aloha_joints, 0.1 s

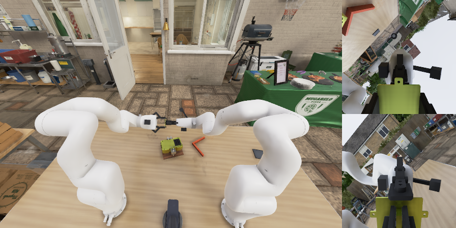R joints 0 15 20 128 102 74 -99, 475 43 252, 0 100 -2, 70 -1 -71, 7. L joints 3 11 -3 133 90 91 -9, 476 86 249, 0 -100 0, 71 0 70, 50. Camera -76 4 816, 75 4 -66, 5 -100 0
[0.051, 0.200, -0.060, 2.319, 1.570, 1.585, -0.160, 0.57, -0.007, 0.257, 0.355, 2.237, 1.783, 1.285, -1.734, 0.08]

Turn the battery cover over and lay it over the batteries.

[0.051, 0.200, -0.060, 2.319, 1.570, 1.585, -0.160, 0.74, -0.007, 0.257, 0.355, 2.237, 1.783, 1.286, -1.735, 0.00]
